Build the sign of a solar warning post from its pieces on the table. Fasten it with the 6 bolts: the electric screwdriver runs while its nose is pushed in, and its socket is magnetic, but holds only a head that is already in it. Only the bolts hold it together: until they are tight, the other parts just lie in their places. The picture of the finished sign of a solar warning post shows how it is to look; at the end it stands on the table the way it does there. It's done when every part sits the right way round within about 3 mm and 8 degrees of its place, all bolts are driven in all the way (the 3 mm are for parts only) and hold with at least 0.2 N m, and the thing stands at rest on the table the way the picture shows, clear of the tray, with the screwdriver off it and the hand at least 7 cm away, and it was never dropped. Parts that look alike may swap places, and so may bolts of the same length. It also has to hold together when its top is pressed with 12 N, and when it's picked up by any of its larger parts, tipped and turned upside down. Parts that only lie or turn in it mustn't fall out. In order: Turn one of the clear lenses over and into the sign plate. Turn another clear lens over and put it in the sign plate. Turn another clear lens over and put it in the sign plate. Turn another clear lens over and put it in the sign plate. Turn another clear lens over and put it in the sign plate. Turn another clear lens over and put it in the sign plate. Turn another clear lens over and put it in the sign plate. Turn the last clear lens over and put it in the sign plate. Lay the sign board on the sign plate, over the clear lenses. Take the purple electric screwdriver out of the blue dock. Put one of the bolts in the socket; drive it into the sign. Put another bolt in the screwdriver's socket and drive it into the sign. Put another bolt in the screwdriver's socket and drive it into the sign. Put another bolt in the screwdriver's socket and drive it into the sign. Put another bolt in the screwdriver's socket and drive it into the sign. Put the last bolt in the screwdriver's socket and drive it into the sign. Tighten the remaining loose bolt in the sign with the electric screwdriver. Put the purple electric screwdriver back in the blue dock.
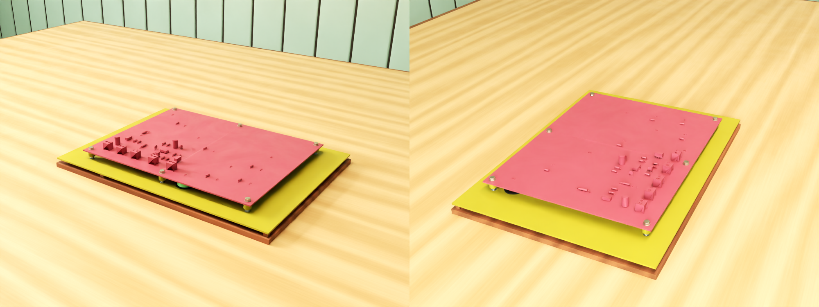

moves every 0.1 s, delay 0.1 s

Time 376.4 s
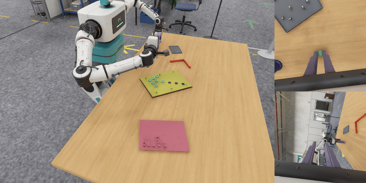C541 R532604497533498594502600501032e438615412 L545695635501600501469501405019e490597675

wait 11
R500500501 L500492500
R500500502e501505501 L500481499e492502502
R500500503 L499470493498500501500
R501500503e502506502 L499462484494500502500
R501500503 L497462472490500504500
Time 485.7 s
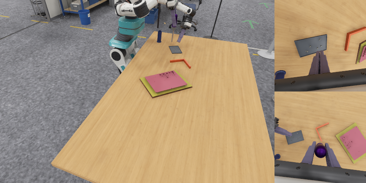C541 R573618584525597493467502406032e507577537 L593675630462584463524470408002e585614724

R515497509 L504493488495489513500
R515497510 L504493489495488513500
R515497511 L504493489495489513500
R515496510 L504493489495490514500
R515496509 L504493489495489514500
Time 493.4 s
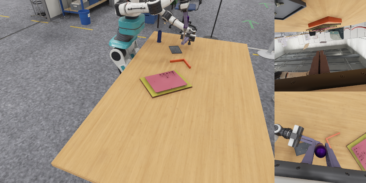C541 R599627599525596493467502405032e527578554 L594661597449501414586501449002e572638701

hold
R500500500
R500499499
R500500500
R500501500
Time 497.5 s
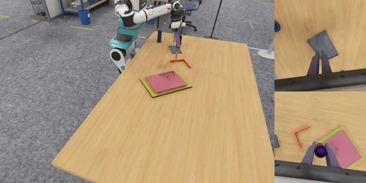C541 R575641539526596493467502405032e485590527 L587679639490598481596504471008e586605728

R495513488e491502498 L495516513512498495500
R497511494 L497519509508499497500
R499507498 L499518503
R500505500 L499514500501500500500
R500502500 L500507500
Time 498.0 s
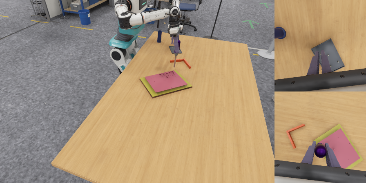C541 R572647533526596493467502406032e481592526 L585688645498600500597502474008e587604719

L500502500
R500500501
hold
hold
hold
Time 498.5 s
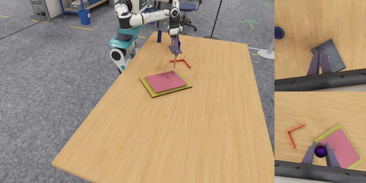C541 R572648533526596493467502406032e481592526 L585689645498600501597502474008e587604719

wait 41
R499501500 L500503500
R499505500 L500509499
R498508500 L500513499
R499508500 L500511499
R500507500 L500507499
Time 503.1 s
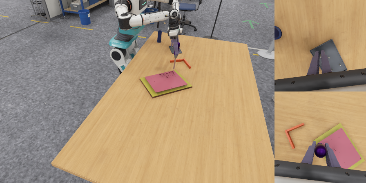C541 R572651533526596493467502406032e480593526 L585694644498600501597502474008e586607718

R500504500 L500505500
R500502500 L500504501
R499501500
R499501500 L500501500500500500497
R500501500
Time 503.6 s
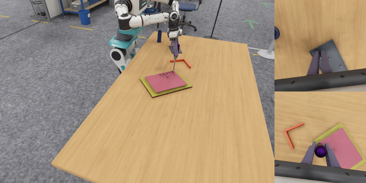C541 R572653533526596493467502406032e480594526 L585696644498600501596502474008e586608718

hold
R500500501 L500501500500500500504
R500501501 L500501500500500500497
R500501500
R500501500
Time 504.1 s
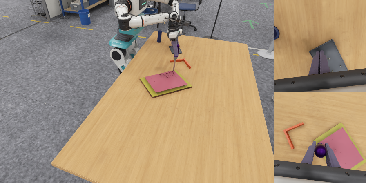C541 R572654533526596493467502406032e480594526 L585696644498600501596502474003e586608718

R500501500 L500501500500500500504
R500501500
R500501500
hold
R500502500
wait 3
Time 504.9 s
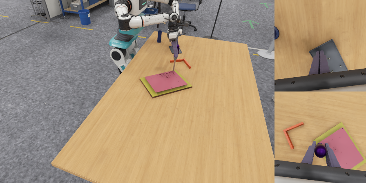C541 R572654533526596493467502406032e480594526 L585696644499600501596502474002e586608718

hold
hold
R500500500
R500498500
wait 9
R500500500
hold
hold
R500500500
hold
R500501500
R500502500
hold
R500503500
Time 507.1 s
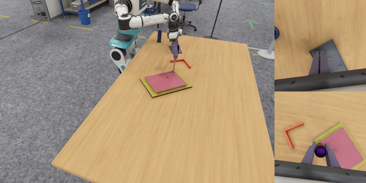C541 R572654533526596493467502406032e480594526 L585696644499600501596501474002e586608718

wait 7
R500504500
R500505500
hold
R500505500
hold
hold
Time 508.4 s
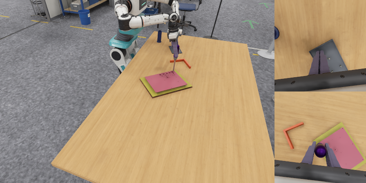C541 R572655533526596493467502406032e480595526 L585696644499600501596501474002e586608718

R500505500
hold
R500505500
R500506500
hold
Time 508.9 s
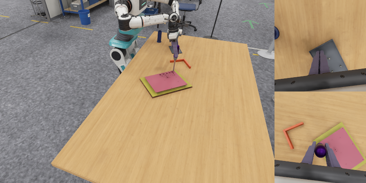C541 R572655533525596493467502406032e480595526 L585696644499600501596501474002e586608718

hold
hold
R500504500
R500502500
R500501500
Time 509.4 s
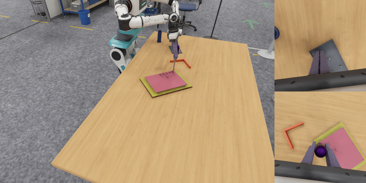C541 R572655533525596493467502406032e480595526 L585696644499600501596501474002e586608718

hold
hold
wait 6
L500500500
R500501500 L500493500
R499498500 L501481500
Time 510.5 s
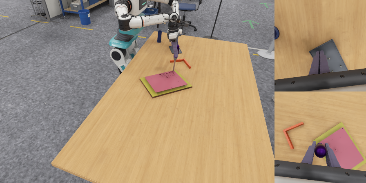C541 R572655533525596493467502406032e480595526 L585695644498600501596502474002e586607718

R499495500 L502470497497501501500
R500491500 L504464491492502503500
R500484500 L506471488487502505500
R500480501 L508484485484502507500
R503475506 L508492483483503508500
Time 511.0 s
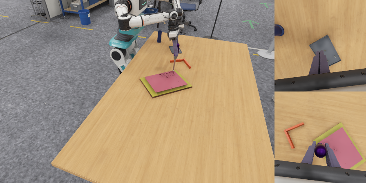C541 R572651533526596493467502406032e480594526 L586681641494599489596502471002e586603724

R506470515e512488502 L508494482483503507500
R510471524 L509493483483503506500
R513477532 L509492484483503507500
R515483536e525491508 L508493484483502507500
R515483537 L509492484483502507500e496518507
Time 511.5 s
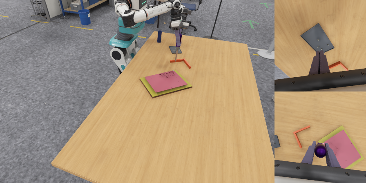C541 R576637543526596493467502406032e488589527 L591676631479589459593506464002e584609732

R514481537 L508491484483503507500
R515481538 L508489483483503506500
R515483537 L508492484483503507500
R516482537 L509491485483503507500
R516481537 L508490485483502507500
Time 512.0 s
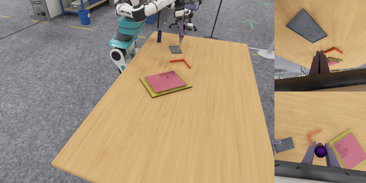C541 R585627566525596493467501406032e507582536 L596670621464565433590506457002e581621731

R515482537 L508489485483502507500
R514483537e524485522 L508489485483503507500
R514483537 L508490485484503506500
R515487537 L501490477486502505500
R514494537 L491491466488502505500
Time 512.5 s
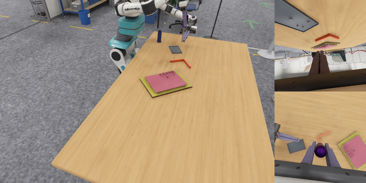C541 R594617587525597493467501406032e521575549 L600663612453536419587503451002e578631719

R511499530 L487495466493501503500
R508501519 L489499475e498501485
R504501511 L492500485
R502500505 L496500492
R501500502
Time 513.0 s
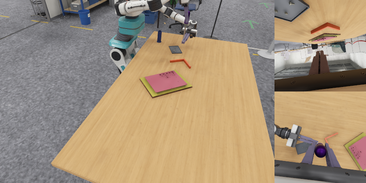C541 R598617599525596493467502406032e527573556 L595661599451526417586501449002e577632711

L499500499
R500499501
L500500500
hold
hold
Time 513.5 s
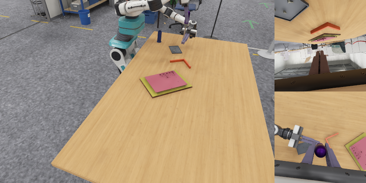C541 R599617600525596493467502406032e528574556 L595661598451527417586501449002e577633711

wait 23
R500500500
R499503500
R499508499
R499510499
R499509500
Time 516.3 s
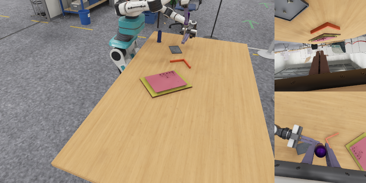C541 R599620599526596493467502406032e527575556 L595661598451527417586501449002e577633711

R499506500
R500504500 L500499500
R500502500
R500502500
R500502500
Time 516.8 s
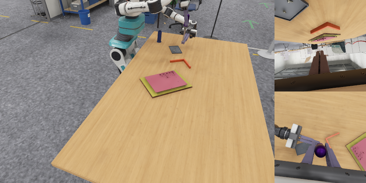C541 R598623599525596493467502406032e527577555 L595661598451527417586501449002e577632710

R500503500
R499503500
R499503500 L500498500499500501500
R500504500
R500504500
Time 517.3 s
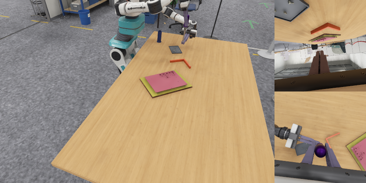C541 R598624599526596493467502406032e527577554 L595662598451527417586502449002e577633710

R500504500
R499505500
L499497499498500500500
L499497499497500501500
R500504500 L499498499496500502500
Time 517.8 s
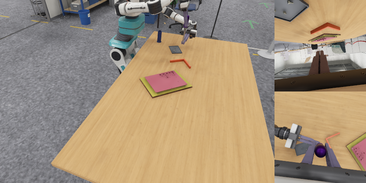C541 R598625599526596493467502406032e527578554 L595661598451526417586501449002e577633710

R500505500 L500498500494500503500
L500498500493500504500
R500504500 L499499499492500505500
L499498498491500505500
L499498498491500505500
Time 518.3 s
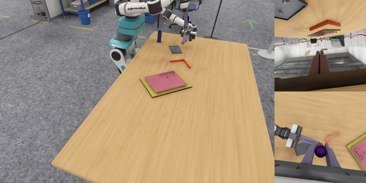C541 R598626599526596493467502406032e527578554 L595661598449513415586501449002e575636707

R500503501 L498498499492500504500
L498498499493500504500
L499498499
R500503500 L499498499498500501500
hold
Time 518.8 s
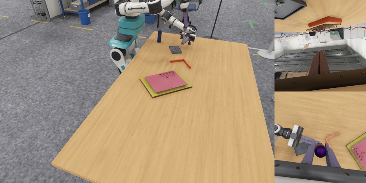C541 R598626599525596493467501405032e528578554 L594661597449501414586501449003e572638701

L500498500499500501504
hold
hold
R500501500
R500499500
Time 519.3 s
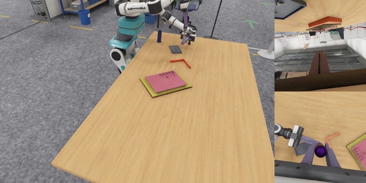C541 R599626599526596493468502405032e527578554 L594661597449501414586501449003e572638700

R499499500 L500498500499499500500
hold
hold
hold
hold
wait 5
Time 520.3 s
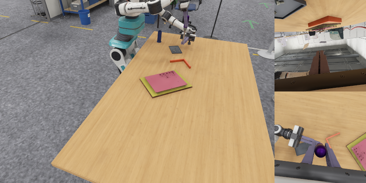C541 R598625599526596493467502406032e527578554 L594661597449500414586501449002e572639701

hold
R500501500
hold
L500499500500500500515
L500499500500500500511
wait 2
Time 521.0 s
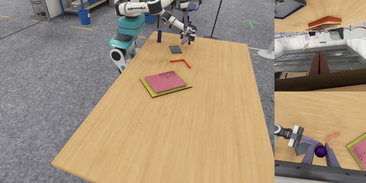C541 R598625599526596493467502406032e527578554 L594661597449501414586501449002e572638702

hold
hold
hold
R500496500 L504503508
R500493500 L510506518500500500496
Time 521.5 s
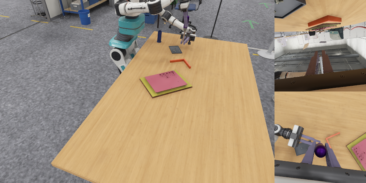C541 R598626599525597493467502406032e527578554 L595661599449500414586501449013e572638702

R498491497 L513505524499501497500
R496492494e494494496 L511502526498503492500
R495495489 L506501519497505487500
R493499486 L500502510496505484500
R492501483 L496502504496505483500
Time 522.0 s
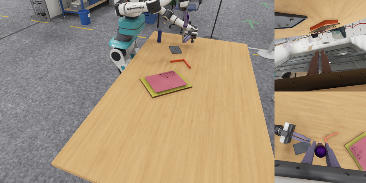C541 R597623596526596493467502406032e525577553 L599662609445505416583486445008e574636703

R491502482 L496503504496505482500
R490501482 L497503504496506482500
R490502481 L497503504496506483500
R490502481 L497503504496506483500
R491502482 L497503504496505482500
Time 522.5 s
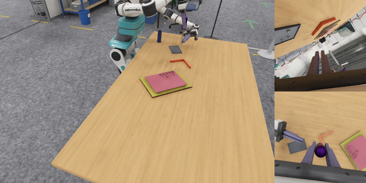C541 R591624584526596493467502405032e517579544 L597665612440519422564453440008e576633704

R491502482 L497503504496505483500
R491502482e485500489 L497503504496506483500
R490502482 L498502503496506483500
R490501481 L498502504496506483500
R490502481 L498503504496506483500
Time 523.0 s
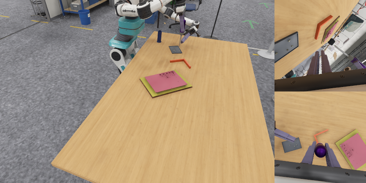C541 R586626574526596493467502405032e508581537 L595666614441533426537430439008e577633710

R491502482 L498503504496507483500
R491502482 L497503504496508484500
R491502481 L498503504495508484500
R490502482 L498503504495508484500e502495506
R490502482 L498503504496508484500
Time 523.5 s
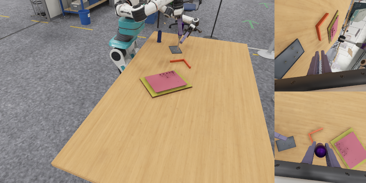C541 R581628564526596493467502405032e500583532 L594669616443546431504418442008e578631713

R490502482 L498502504496509484500
R491502482 L498503504496509485500
R491501482 L498502504496510485500
R491501482 L498503504496510485500
R491501482 L498503504496510485500
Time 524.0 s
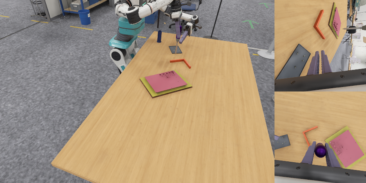C541 R576629554526596493467502405032e493585530 L593670619446556437472418451008e579630716

R491502482 L498503505496511485500
R491502482 L498502505496511486500
R491502482 L498502504496511486500
R490502482 L498502504497511486500
R490502482 L498502504497512486500
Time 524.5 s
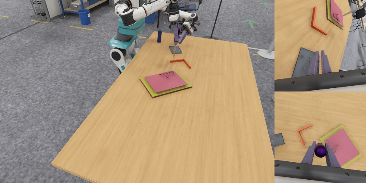C541 R571631544526596493467502406032e485587527 L592673621451566443441427466008e579629718

R491502482 L498503504497512486500
R491502482 L498503505497512486500e503495505
R490501482e486499498 L498502505497513487500
R490501482 L499502504497513487500
R491502482 L498502504497513488500
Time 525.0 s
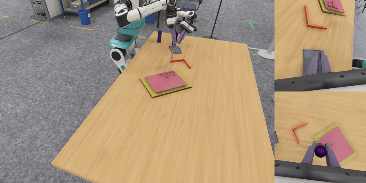C541 R565632533526596493467502405032e476588525 L591674624458576450416447490008e580626720

R491503482 L498502504498513488500
R490502482 L499502504498514488500
R490501482 L499503505498514488500
R490502482 L498502505498514488500
R490502482 L498501504498515489500
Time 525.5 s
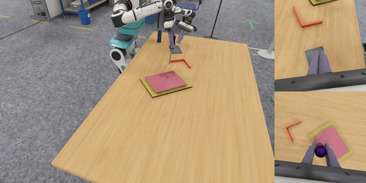C541 R560634523526596493467502405032e471589525 L591676627464582457407466513008e581625720

R491502482 L498502504498515489500
R491502482 L498502504498515489500
R491501482 L499502505499515490500
R491501482 L498502504499515490500
R491502481 L498502504499516490500
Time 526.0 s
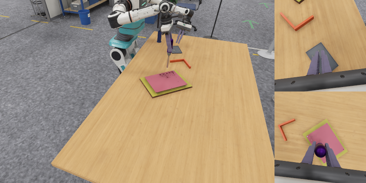C541 R555635512526596493467502405032e465591525 L590677629471589464411488544008e581623721

R491502482 L499502505500516490500
R491502482 L498501504500516491500
R490502482 L498501504500516491500
R490502482 L499502504500516491500
R491501482 L499502505500516492500
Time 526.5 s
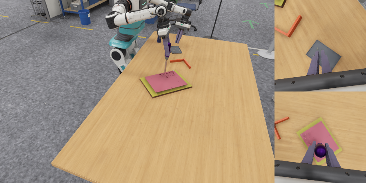C541 R550637503526596493467502406032e462591525 L590678631477593471426502568008e582622720

R491501482 L498501505500517492500
R491501482 L499501504501517492500
R491501481 L499501504501517493500
R491502481 L499501504501517494500
R491502482 L498502505501517494500e503494498
